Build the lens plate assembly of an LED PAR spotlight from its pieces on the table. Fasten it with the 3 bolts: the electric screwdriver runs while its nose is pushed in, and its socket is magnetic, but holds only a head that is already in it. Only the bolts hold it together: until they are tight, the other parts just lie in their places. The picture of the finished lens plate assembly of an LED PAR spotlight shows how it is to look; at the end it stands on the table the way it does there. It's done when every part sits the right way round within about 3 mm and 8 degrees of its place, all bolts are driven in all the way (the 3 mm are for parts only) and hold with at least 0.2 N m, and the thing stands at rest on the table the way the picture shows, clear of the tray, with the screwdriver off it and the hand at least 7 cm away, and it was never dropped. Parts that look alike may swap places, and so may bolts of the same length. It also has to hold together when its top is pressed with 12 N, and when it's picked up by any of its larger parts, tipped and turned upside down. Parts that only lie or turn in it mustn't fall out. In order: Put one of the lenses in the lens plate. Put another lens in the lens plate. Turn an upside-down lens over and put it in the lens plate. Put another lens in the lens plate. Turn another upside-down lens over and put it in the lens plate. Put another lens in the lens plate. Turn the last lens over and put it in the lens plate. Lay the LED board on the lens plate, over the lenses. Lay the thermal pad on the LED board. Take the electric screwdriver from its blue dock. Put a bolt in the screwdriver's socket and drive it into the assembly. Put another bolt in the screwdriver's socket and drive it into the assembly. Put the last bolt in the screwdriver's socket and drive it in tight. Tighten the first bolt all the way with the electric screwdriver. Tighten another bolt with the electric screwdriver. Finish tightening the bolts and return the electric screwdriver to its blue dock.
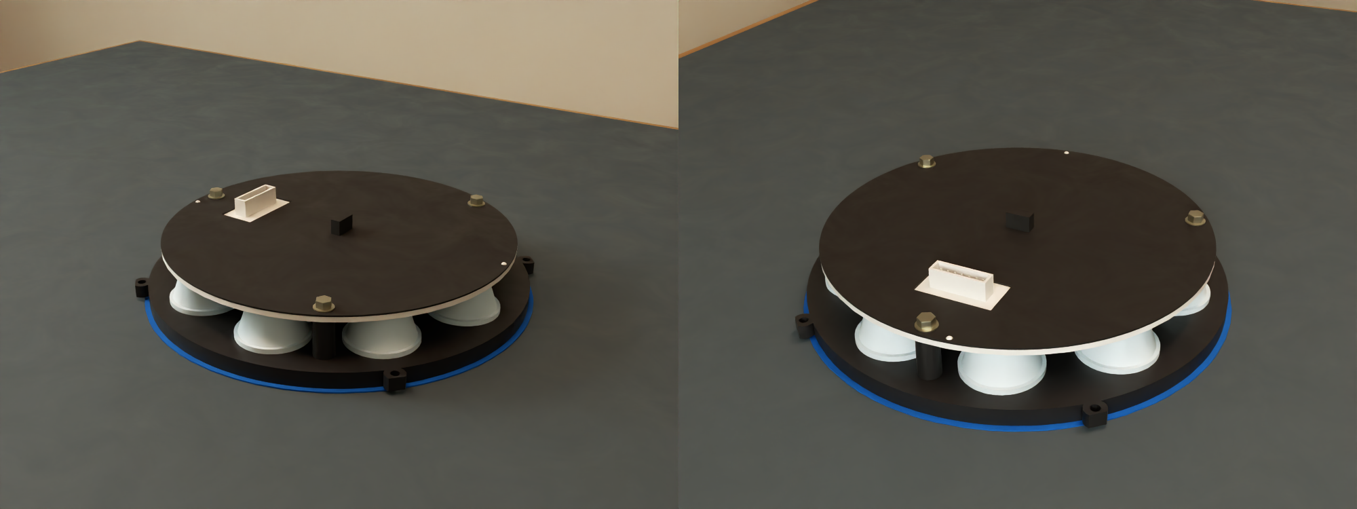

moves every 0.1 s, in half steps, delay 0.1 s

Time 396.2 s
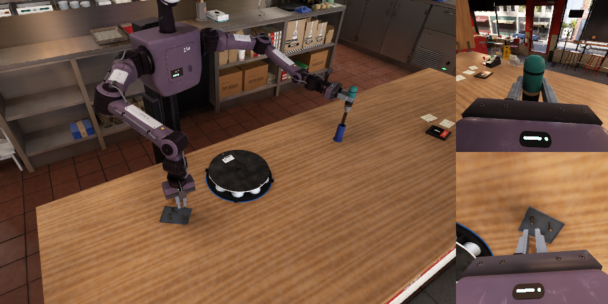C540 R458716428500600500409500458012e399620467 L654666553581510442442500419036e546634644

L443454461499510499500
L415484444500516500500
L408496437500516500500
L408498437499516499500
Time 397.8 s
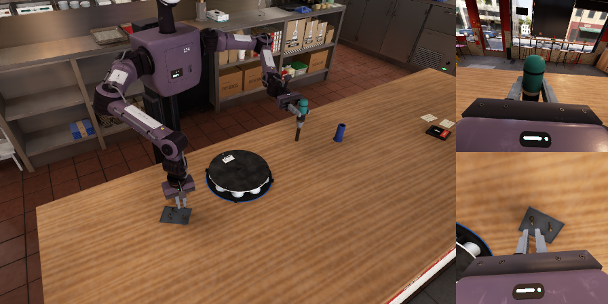C540 R458716428500600500409500458012e399621467 L580659502546509412411499454036e548632640

L407498441499518499500
L408498439499518499500e507508443
L407498441500516500500
L408498442500516500500
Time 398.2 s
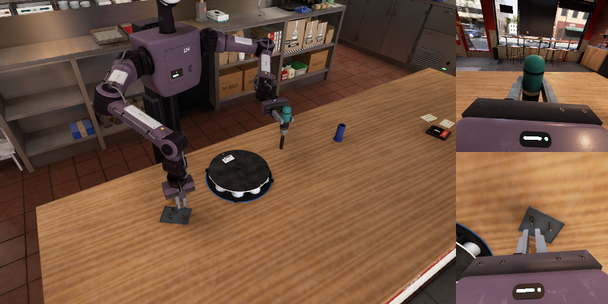C540 R458716428500600500409500458012e399621467 L560659489534509406406499466036e550635630

L407498444499518501500
L407496444499516501500
L407498444500516500500e494506431
L407500444499518499500
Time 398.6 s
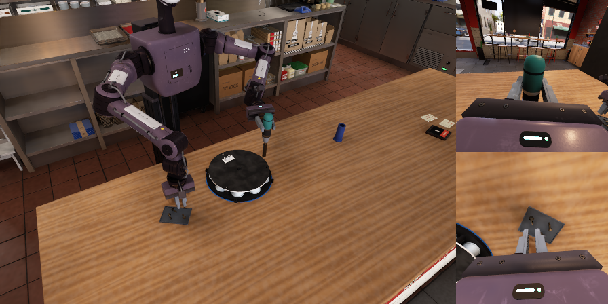C540 R457716428500600500409500458012e399621467 L540659475522509403403499478036e549638617

L408498445499518499500
L408500445500516500500
L408498445500516500500
L410498447499516501500
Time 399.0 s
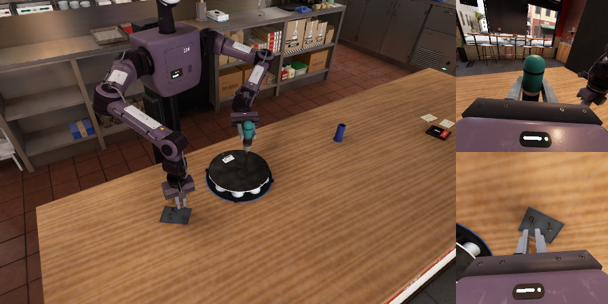C540 R457716428500600500409500458012e399621467 L519660462509509401400499490036e547640602

L416496452499516501500e472502434
L430496460500512500500
L451496473500508500500
L473498488500506500500
